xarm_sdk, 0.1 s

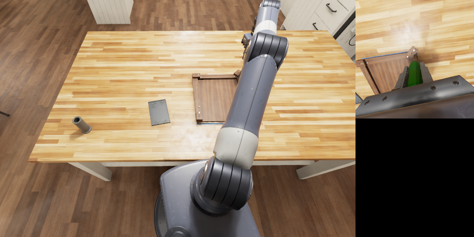R 618 -368 917, 0 0 -100, -6 -100 0, 30. Base. Camera 7 138 1481, 50 -11 -86, -22 -98 0
arm.set_servo_cartesian([618.2, -367.5, 916.8, -179.8, 0.1, -3.4])
arm.set_gripper_position(229)
base.move(0.0, 0.0, 0.0)

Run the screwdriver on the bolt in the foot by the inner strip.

arm.set_servo_cartesian([618.1, -367.5, 912.5, -179.8, 0.2, -3.4])
arm.set_gripper_position(0)
base.move(0.0, 0.1, 0.0)
